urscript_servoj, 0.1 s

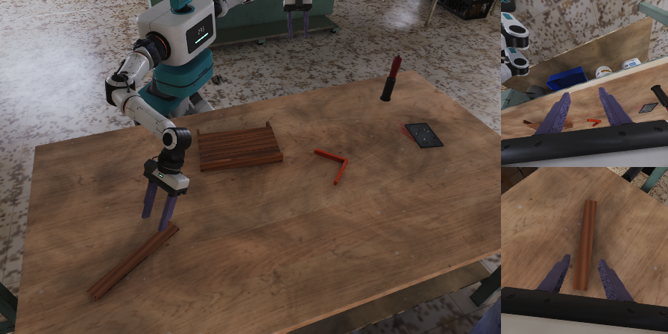R joints 111 68 -118 52 -109 86 -92, 423 -761 856, -12 -49 -86, -97 24 0, 62. L joints 47 83 -24 97 114 -89 -44, 445 388 940, 29 -50 -82, 87 50 0, 62. Torso joints 224. Base. Camera 939 -1209 1693, -30 64 -70, 90 43 0
servoj([1.9367, 1.1953, -2.0645, 0.9154, -1.9016, 1.5031, -1.6133]) # right
rq_move(132) # right
servoj([0.8253, 1.4553, -0.4255, 1.6924, 1.9882, -1.5506, -0.7723]) # left
rq_move(131) # left
set_torso([0.224])
set_base([0.000, 0.000, 0.0000])

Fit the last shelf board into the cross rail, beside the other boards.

servoj([1.8654, 1.1883, -2.0629, 0.8511, -1.8742, 1.4272, -1.6373]) # right
set_base([0.000, 0.000, -0.0002])
